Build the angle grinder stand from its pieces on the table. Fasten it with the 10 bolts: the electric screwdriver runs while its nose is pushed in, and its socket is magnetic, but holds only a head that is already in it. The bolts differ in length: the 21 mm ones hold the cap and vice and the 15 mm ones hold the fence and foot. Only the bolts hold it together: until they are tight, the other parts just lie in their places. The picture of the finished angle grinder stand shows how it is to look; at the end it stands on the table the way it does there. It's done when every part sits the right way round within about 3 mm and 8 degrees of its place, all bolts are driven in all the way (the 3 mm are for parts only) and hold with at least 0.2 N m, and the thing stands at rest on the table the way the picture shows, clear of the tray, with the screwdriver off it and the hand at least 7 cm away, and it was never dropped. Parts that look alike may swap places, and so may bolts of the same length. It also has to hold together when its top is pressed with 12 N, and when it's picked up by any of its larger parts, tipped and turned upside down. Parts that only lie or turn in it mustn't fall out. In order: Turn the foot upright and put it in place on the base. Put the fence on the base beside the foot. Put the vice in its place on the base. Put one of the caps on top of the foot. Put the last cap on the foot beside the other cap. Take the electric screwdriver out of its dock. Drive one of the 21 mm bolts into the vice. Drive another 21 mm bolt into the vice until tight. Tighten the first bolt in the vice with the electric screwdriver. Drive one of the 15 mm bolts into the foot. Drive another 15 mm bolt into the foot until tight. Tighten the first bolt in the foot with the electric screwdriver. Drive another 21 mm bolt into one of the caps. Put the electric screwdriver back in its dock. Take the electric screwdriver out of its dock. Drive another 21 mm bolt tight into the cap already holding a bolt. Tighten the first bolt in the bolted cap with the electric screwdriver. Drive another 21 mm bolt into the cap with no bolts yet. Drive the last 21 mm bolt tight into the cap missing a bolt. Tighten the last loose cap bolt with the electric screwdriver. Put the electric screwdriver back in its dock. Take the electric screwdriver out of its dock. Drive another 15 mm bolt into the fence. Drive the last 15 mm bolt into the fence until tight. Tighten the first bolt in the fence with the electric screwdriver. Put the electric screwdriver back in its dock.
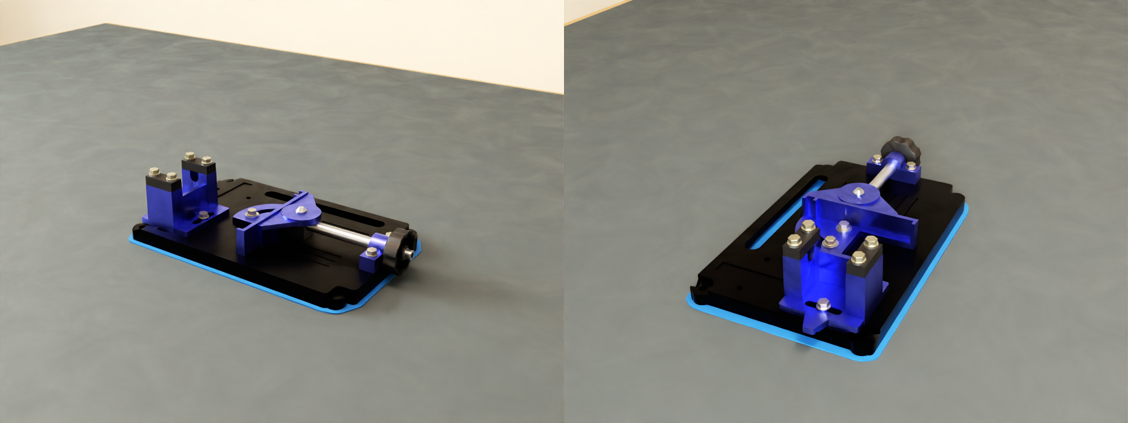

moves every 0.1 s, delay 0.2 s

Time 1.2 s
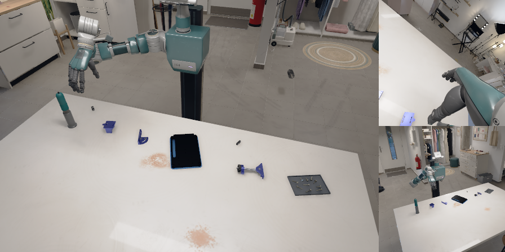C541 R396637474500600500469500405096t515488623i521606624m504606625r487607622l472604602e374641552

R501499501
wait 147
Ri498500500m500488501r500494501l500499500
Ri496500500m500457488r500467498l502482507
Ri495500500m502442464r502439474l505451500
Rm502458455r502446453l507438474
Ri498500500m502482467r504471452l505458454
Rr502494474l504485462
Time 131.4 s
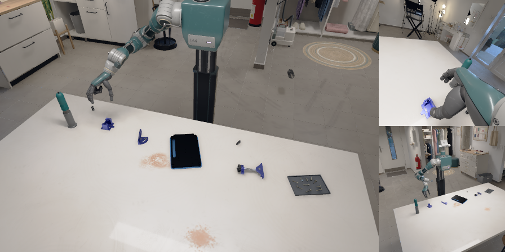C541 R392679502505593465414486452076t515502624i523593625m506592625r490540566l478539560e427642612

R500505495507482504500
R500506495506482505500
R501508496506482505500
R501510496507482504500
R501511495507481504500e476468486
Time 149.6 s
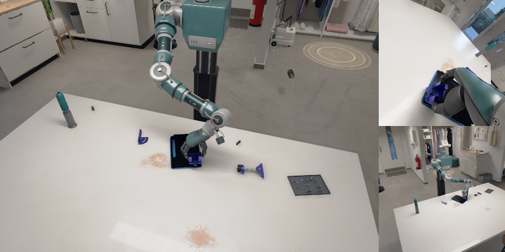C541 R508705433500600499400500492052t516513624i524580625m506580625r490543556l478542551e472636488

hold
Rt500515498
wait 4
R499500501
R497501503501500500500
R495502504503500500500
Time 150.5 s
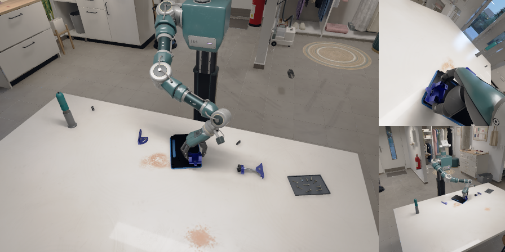C541 R508705433500600499400500492052t515513624i524580625m506580625r490543556l478542551e472636488

R493503504503500500500
R494504502503500500500
R497504502
R500503501
R501502501
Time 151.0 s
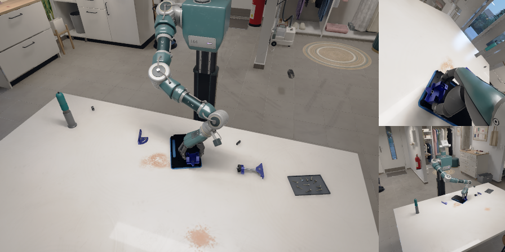C541 R505707435500600504400501492052t515513624i524580625m506580625r490543556l478542551e471637488

Re502497499
hold
R500499501
hold
hold
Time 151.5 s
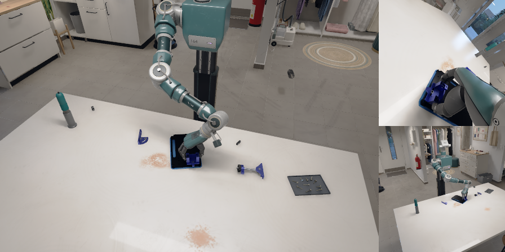C541 R505708435500600504400501491052t515513624i524580625m506580625r490543556l478542551e471636488

R500500501
R499502501
hold
R500502501
R501501501
R501502501500499500500
R500499501500500500500i499492500
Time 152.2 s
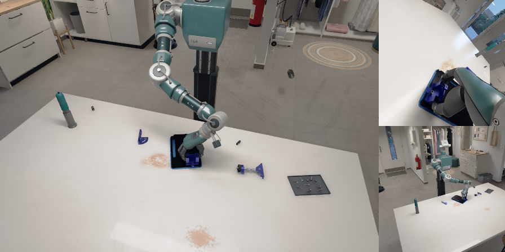C541 R505709435500600504400500492052t515513624i524580625m506580625r490543556l478542551e472637488

R500499501500500500500
Rt500515498i499491499m500492498
hold
R501499501
Rt501515498i499492499
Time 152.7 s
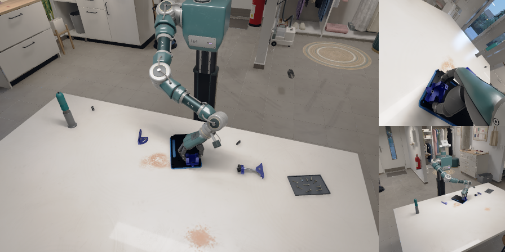C541 R505709435500600504400500491049t515515624i523579625m506579625r490543556l479542551e471637488

Rm500493499
hold
hold
hold
hold
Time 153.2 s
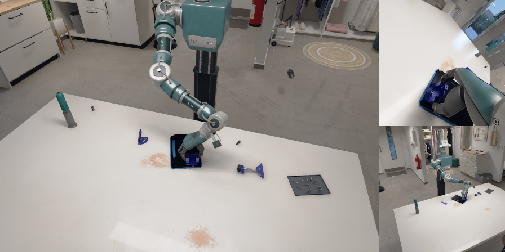C541 R505709435500600504400500491049t515515624i523579625m506579625r490543556l479542551e472637488

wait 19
Rt502515498
hold
hold
hold
Rt500515498
hold
hold
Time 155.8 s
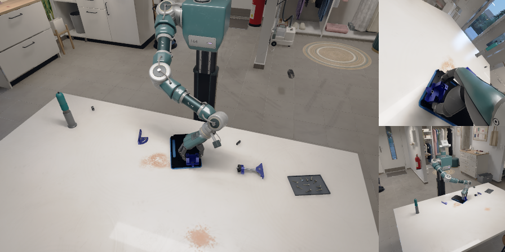C541 R505709435500600504400500491049t516515624i523579625m506579625r490543556l479542551e472637488

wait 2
R500498501
R501496500500501500500
hold
R502498500500501500500
hold
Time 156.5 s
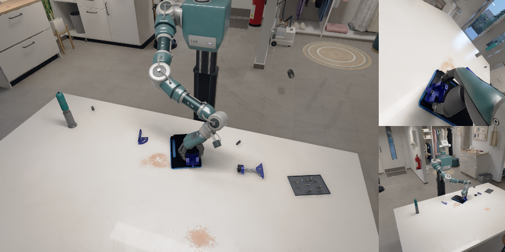C541 R505708435500600504400500492049t515515624i523579625m506579625r490543556l479542551e472637488

R501500500
R501501500
hold
R501501501
R500501501
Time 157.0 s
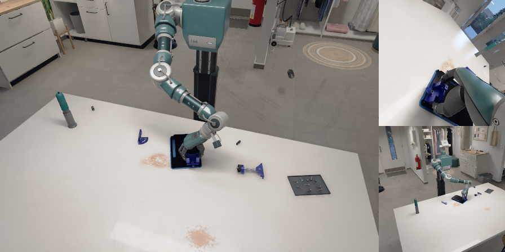C541 R506709434500600504400500492049t515515624i523579625m506579625r490543556l479542551e473637488

R500502502
R500502501
R500499501i500493500
R501499501t501515498i500492499m500492499
hold
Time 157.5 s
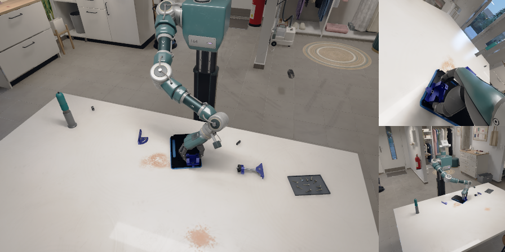C541 R505709434500600504400500492046t515517624i523578625m506578625r490543556l478542551e473637488

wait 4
Ri499493499
Rt501510499i500496500m500495499
Rt500502500i500499500m500499500
Rt500499500i500501500m500501500
Rt500499500i500501500m500502500
Rt500498500i500502500m500502500
Rt500498500i500503500m500503500
Rt500494500i500506500m500505500r500499502l500499502
Rt500494500i500504500r500499505l500499504
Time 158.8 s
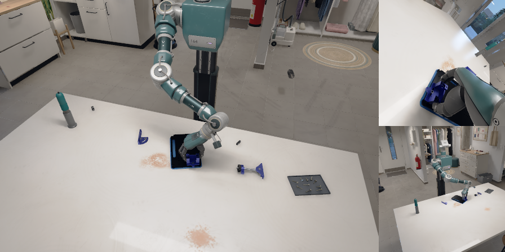C541 R506709434500600504400500492051t515514624i524579625m507580625r490543556l479542551e473637488

Rr500499505l500498506
Rt500499500r500499505l500498505
Rt500501500r500499505l500499504
Rr500499504
R500499501r500499503l500500502
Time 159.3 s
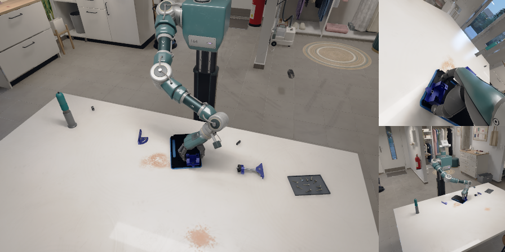C541 R506709434500600504400500492061t515508624i524584625m507584625r490542562l479539557e473637488

R500498501
R500497501
hold
hold
hold
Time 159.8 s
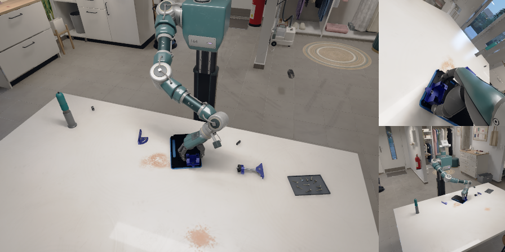C541 R505708434500600504400500492060t515509625i524584625m507584625r490540566l479539560e472637488

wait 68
R500494501
R500485501
R499474501
R498466502
R489464507
R477467514m499499500e463482498
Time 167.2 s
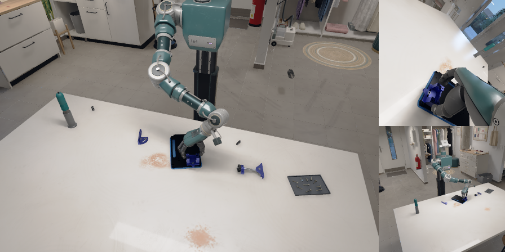C541 R505701434500600504400500493060t515509625i524584625m507584625r490540566l479539560e468634487

R464473521501501499500t500506500i500494500m499494500e451473499
R457479525t500511500i500488500m500488500e446466501
R454486527t500512500i500488500m500488500e447463505
R454492528500501500500t500511500i500489500m500489500e451461508
R454496527t500505500i500494500m500495500e454468514
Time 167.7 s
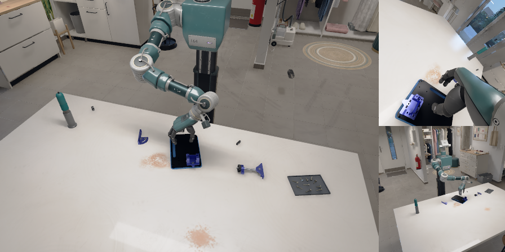C541 R490687443501600504400502493044t515517625i524575626m506575626r490540566l479539560e445621487

R454499527t500503500m500497500
R454501527500501500500i500498500e457490526
R455503528t500506499i500497499m500496499r500500499l500500499
R456504527t500502500i500500499m500499500r500500501l501500500
R456506526500500500500i500501500m500501500r500500501
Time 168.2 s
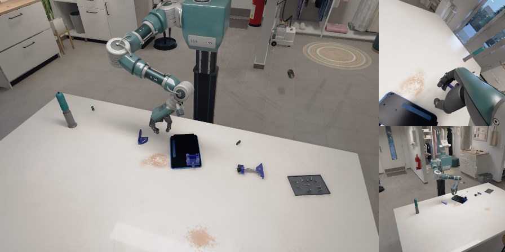C541 R466686456502600502400502494028t515524625i524567626m506568626r490540566l479539560e423611498

R457509524499500500500m500502500e468495534
R459512523498501501500m500501500
R465516521l499500500
R472521518499500501500
R482522512499500501500
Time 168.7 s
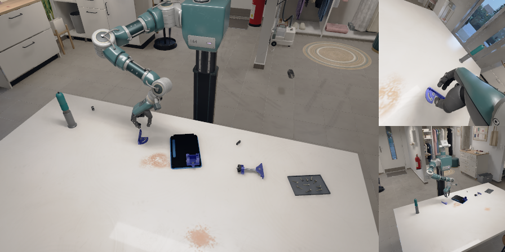C541 R444691469502600501400502495026t515526625i524567625m506568625r490540567l480539560e407610515

R491522506499500501500
R497519502499500501500
R500517501
R501511501
hold
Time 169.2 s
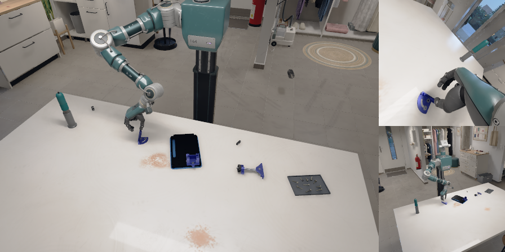C541 R437701473501600499400500495026t515526625i524567625m506568625r490540567l479539560e406615519

R501500501
hold
hold
hold
hold
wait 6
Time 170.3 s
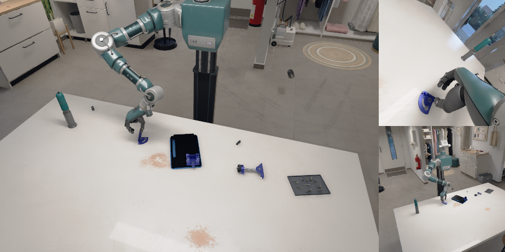C541 R437704473500600499400500495026t515526625i524567625m506568625r490540567l479539560e406615519

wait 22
R502501501
R503505501
R504510500
R504512500500501500500
R503513501
R502514502
R501516501
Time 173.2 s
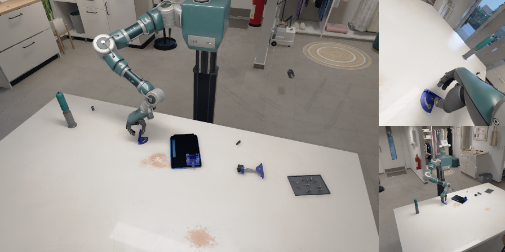C541 R438708473501600499400501496026t515526625i524567625m506568625r490540567l479539560e408618518

R501514501
R501510500
R501505500
R501503501
R501501501
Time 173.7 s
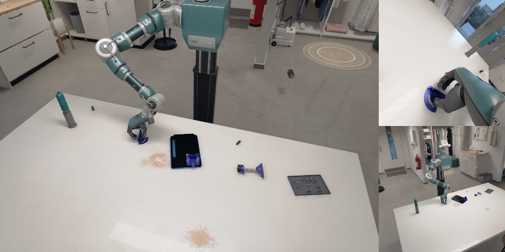C541 R438715473501600499400501496026t515526625i524567625m506568625r490540567l479539560e409622517

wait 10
Rt500502500i500499500m500499500
Rt500506500i500495500m500495500
hold
Rt500505500i500495500m500495500
Rt500505500i500495500m500495500
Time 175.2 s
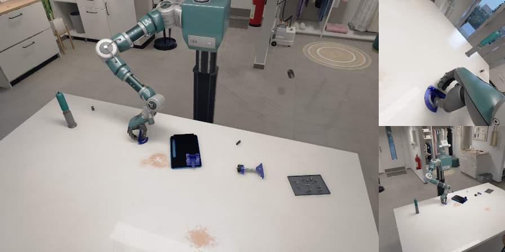C541 R438715473501600499400501496022t515528625i524566625m506566625r490540567l479539560e409622517

Rt500505500i500495500m500495500
Rt500505500i500495500m500495500
Rt500505500i500495500m500495500
Rt500505500i500494500m500495500
Rt500505500i500494500m500495500
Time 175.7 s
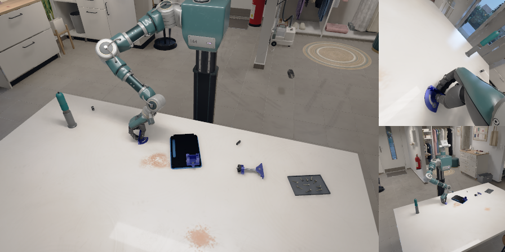C541 R438715473501600499400501496005t515537625i524557626m506557625r490540567l479539560e409622517

Rt500503499i499498499m500499499r500500499
Rt500508497i498497498m500497498r500500497l500501498
Rt501511495i498496497m500496497l501500497
Rr500500497l501501497
Rt501511496i499494498m499494497r500500497l501501497
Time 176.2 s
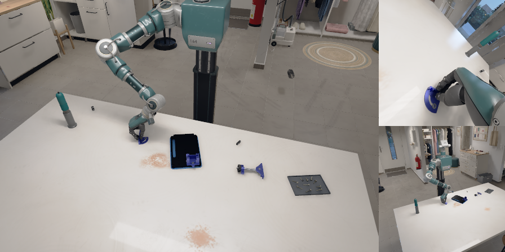C541 R438715473501600499400501496000t515540625i523554626m507555625r490540565l478539558e409622517

Rm499494498r500500497
Rr500500497l500500498
Rm500495498r500500497l500500498
Rl500500498
Rr500501497l500500498
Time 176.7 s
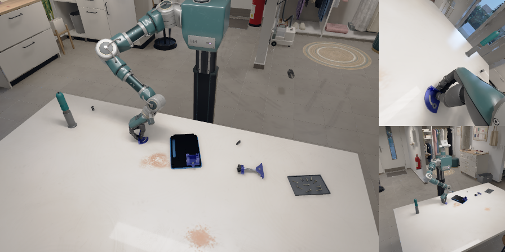C541 R438715473501600499400501496000t515540624i524554625m506554625r490540560l479540554e409622517

Rl500501498
hold
Rr500501499l500501499
hold
Rr500501499
Rr499501499
hold
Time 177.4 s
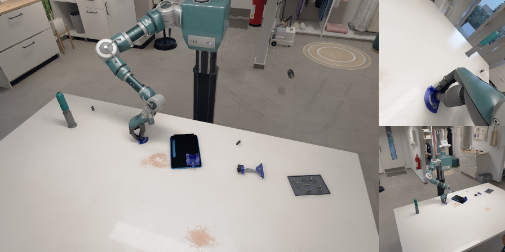C541 R438715473501600499400501496000t515540624i524554625m507554625r489543556l478542551e409622517

hold
hold
hold
hold
hold
hold
Rt502511496
hold
hold
Rt502511497m499495497
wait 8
Rt501511496m500495498
hold
hold
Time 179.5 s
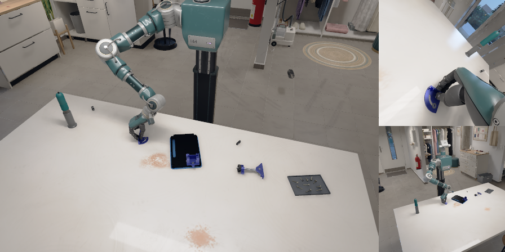C541 R438715473501600499400501496000t515540625i524554626m506554625r489543556l478542551e409622517

hold
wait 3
R501497500
R501491500
R500485501m499494497e495490501
R500481501499498499500
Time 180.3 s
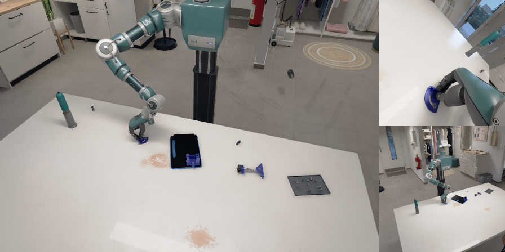C541 R438714473501600499400501496000t515540624i524554626m507554625r489543556l478542551e409622517

R501481501497493498500
R502484500495488496500
R503487499494484494500
R505490498494482494500
R506491498494481495500e488487519
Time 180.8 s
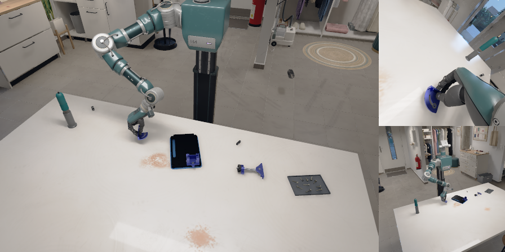C541 R438706473505600495401504484000t515540624i524554626m506554625r489543556l478542551e404615523

R507491498493481495500
R508491497493482496500
R509492497494482497500
R509492497494481497500
R509493497494481497500
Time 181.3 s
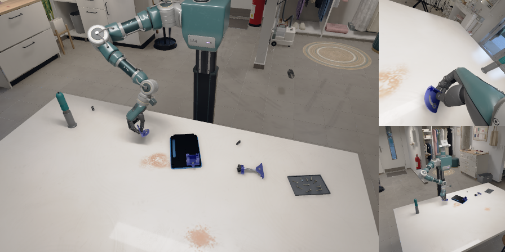C541 R442702471516598488412508453000t515540624i524554626m506554625r489543556l478542551e399611532

R510493498494481498500e493492515
R511493497494481499500
R511493497493481499500
R511494497493481499500
R511494498494481500500
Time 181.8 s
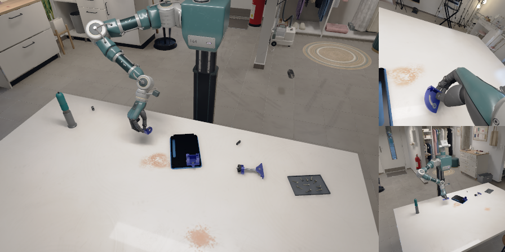C541 R447698469524596485434505425000t515540624i524554626m506554625r489543556l478542551e396608539

R511494497494481500500e497494508
R511494497494481501500
R512495497494481501500
R512495497494481501500
R512495497494481502500
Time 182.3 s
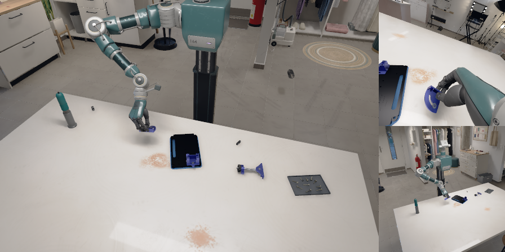C541 R452695467529594483462495408000t515540624i524554626m506554625r489543556l478542551e394606543

R512495497493481502500
R513495498493481502500
R512496498494481502500e500497500
R512495498494481503500
R513495498494481503500
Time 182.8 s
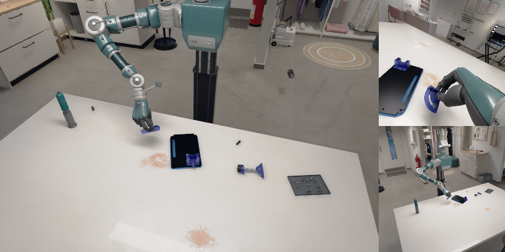C541 R457693466531594483492485401000t515540624i524554626m506554625r489543556l478542551e394606544

R513496499494481503500
R513496499493481503500
R512496498493482504500
R512497498493482504500
R512497498494482504500
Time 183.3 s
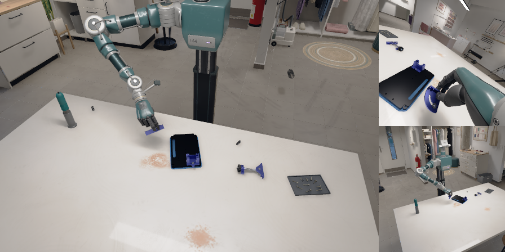C541 R464692465531594484529474408000t515540624i524554626m506554625r489543556l478542551e394606543

R512498499494481504500
R513497498493481504500
R512498499494482504500
R512497499494482504500
R511497498494481504500
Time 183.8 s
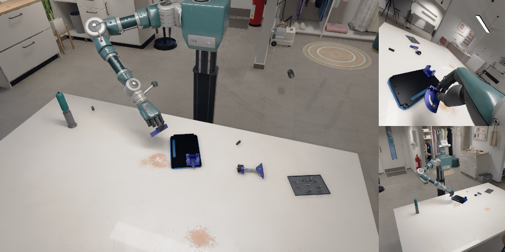C541 R469691464530594483559468426000t515540624i524554626m506554625r489543556l478542551e396607539

R511498499494481504500
R511499499494482504500e503508493
R511499499493482504500
R511499499493482505500
R511498500494481505500
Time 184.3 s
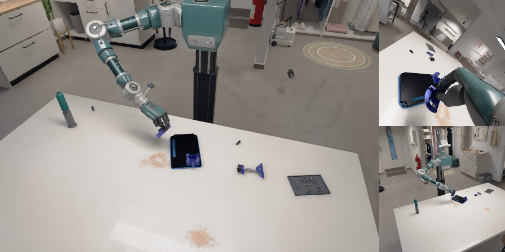C541 R474690463529594482581466452000t515540624i524554626m506554625r489543556l478542551e397610534

R511499500494481505500
R511499500494481505500
R510499499495482505500
R510499499495482505500m500495498
R510500499495481505500
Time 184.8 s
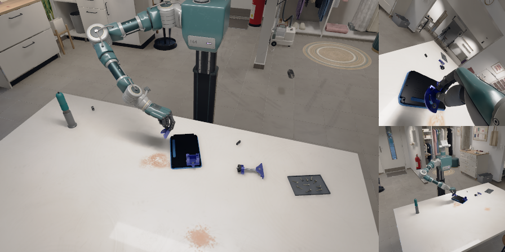C541 R479690462527595481594470485000t515540624i524554626m506554625r489543556l478542551e400610527

R510500499495481505500
R510500499495481505500i499495498
R510501499495481505500
R510501499495481505500
R509501498495481505500m499494497
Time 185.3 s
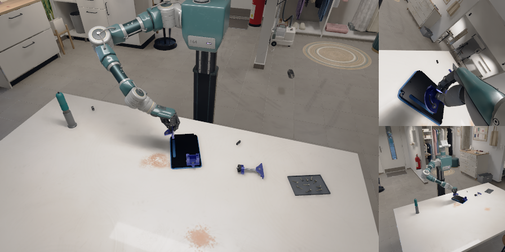C541 R483690461525595481596479519000t515540624i524554625m507554625r489543556l478542551e405610518

R509500498496481505500
R509501499496481505500
R510501499497481505500
R509502498497481505500
R508501498497481505500
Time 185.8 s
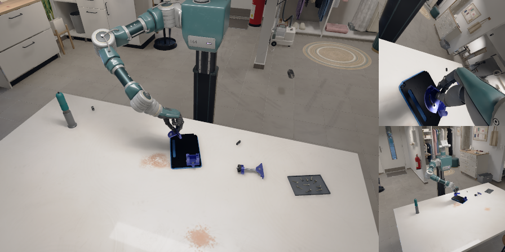C541 R487691460523596482585489551000t515540624i524554625m506554625r489543556l478542551e412609508

R508501498497481506500
R508502498498481506500
R508503498499481506500
R508503498499481506500
R508503498499481506500
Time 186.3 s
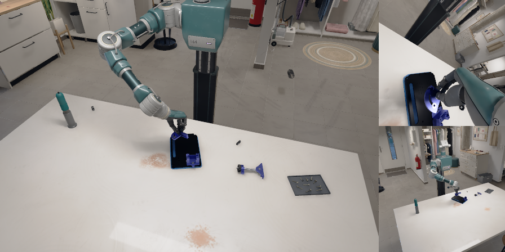C541 R490692459520597485564499577000t515540624i524554625m506554625r489543556l478542551e422608498

R508503498499481506500
R508504498500481506500
R508505497501481506500
R507506497501481507500
R507506497501481507500
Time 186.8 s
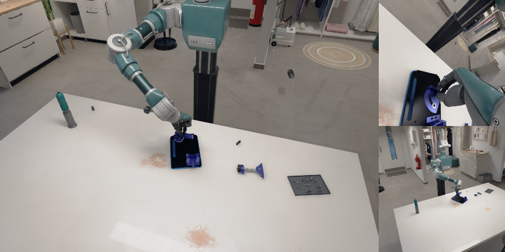C541 R494694458514598490535504594000t515540624i524554625m506554625r489543556l478542551e435608489

R506506497502481507500
R505508498503482508500
R505509498504482508500
R503512498503485507500
R502517499
